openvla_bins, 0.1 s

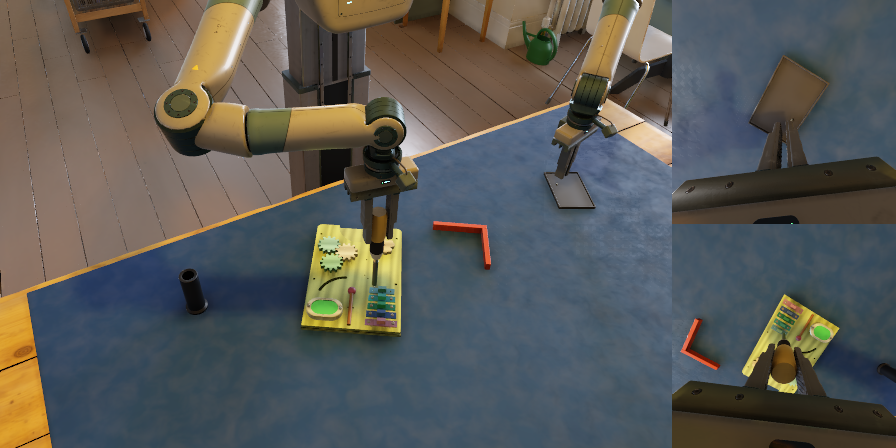R 84 20 1103, 1 73 68, -96 20 -20, 34. L 615 -142 1493, 5 67 74, -78 49 -39, 8. Base. Camera 1736, 0 -72 -69

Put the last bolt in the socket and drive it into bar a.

128 128 128 128 128 128 1 128 128 128 126 114 112 18 128 128 128
